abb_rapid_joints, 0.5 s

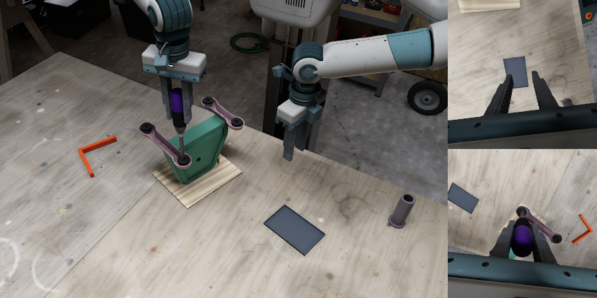R joints 101 11 -97 75 -79 88 -130, 676 1 357, 0 -1 -100, 23 -97 1, 33. L joints 101 48 -111 118 -90 75 -34, 532 247 247, -1 0 -100, -98 22 1, 40. Torso joints 795. Base. Camera 1258 484 976, -61 -37 -70, -53 85 0
T_ROB_R: MoveAbsJ [100.6,10.6,-96.9,75.0,-79.0,88.1,-129.8], vmax, fine, tool0;
T_ROB_R: g_MoveTo 33.2;
T_ROB_L: MoveAbsJ [100.6,47.9,-111.1,117.7,-89.9,75.0,-34.3], vmax, fine, tool0;
T_ROB_L: g_MoveTo 40.2;
Set_torso [794.6];
Set_base [0.0,0.0,0.0];

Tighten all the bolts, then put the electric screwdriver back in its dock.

T_ROB_R: MoveAbsJ [100.6,10.6,-96.9,75.1,-78.9,88.1,-129.6], vmax, fine, tool0;
T_ROB_R: g_MoveTo 23.2;
Set_base [0.0,-0.1,0.0];
